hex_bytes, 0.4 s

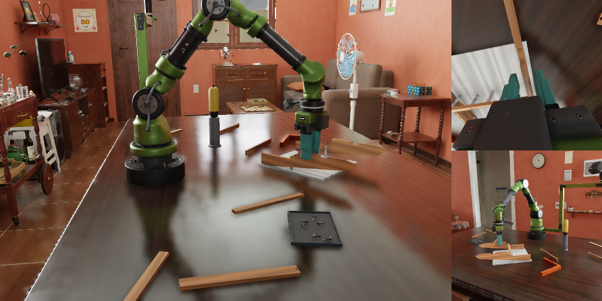R 232 313 1090, 0 100 0, -68 0 -73, 30. Camera 382, 0 27 96, 100 2 0

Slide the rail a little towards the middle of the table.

7FE801805800800800C1D
